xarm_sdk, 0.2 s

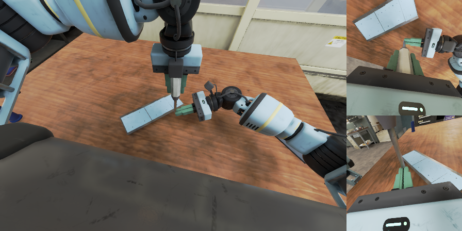R 456 55 850, -36 90 -25, 93 37 0, 2. L 451 66 987, 0 0 -100, 17 -99 0, 30. Base. Camera 197 15 1246, 51 12 -85, 22 -97 0
right.set_servo_cartesian([455.8, 54.8, 849.6, -179.3, -75.7, 110.9])
right.set_gripper_position(12)
left.set_servo_cartesian([451.2, 65.7, 986.7, 180.0, 0.0, 9.7])
left.set_gripper_position(228)
base.move(0.0, 0.0, 0.0)

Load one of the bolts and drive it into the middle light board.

right.set_servo_cartesian([455.6, 55.0, 851.6, -179.1, -76.0, 110.9])
right.set_gripper_position(3)
left.set_servo_cartesian([450.7, 65.5, 983.6, 179.9, 0.1, 9.6])
left.set_gripper_position(112)
base.move(0.1, 0.1, 0.0)
